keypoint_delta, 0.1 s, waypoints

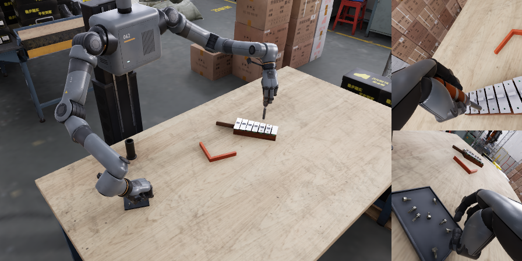R -214 969 875, 5 99 10, 77 -11 63, 3, tips 17 32 108, 25 60 109, 6 44 75, -13 40 67. L 328 803 1345, 3 100 2, -7 -2 100, 21, tips 16 -27 123, 25 -65 124, 6 -65 125, -14 -43 56. Base. Camera 991, 0 59 81, 100 1 0

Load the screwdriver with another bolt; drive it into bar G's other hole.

R500499500504500502497501496t500500500i500500500m500500499r500500499 L500504500502501485499500515t505469488i500514496m500517492r500500500 B500500500
